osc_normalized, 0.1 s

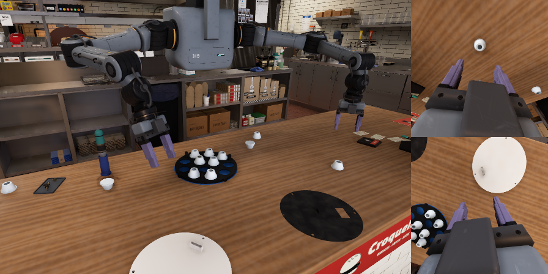R 528 -399 256, 36 18 -92, 46 -89 0, 62. L 538 461 207, 1 0 -100, -78 -62 -1, 72. Base. Camera 1168 -594 597, -82 43 -38, 47 88 0

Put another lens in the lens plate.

[0.001, -0.001, -0.095, 0.000, 0.000, 0.000, -0.31, 0.001, -0.001, -0.095, 0.000, 0.000, 0.000, -0.52, 0.000, 0.000, 0.000]
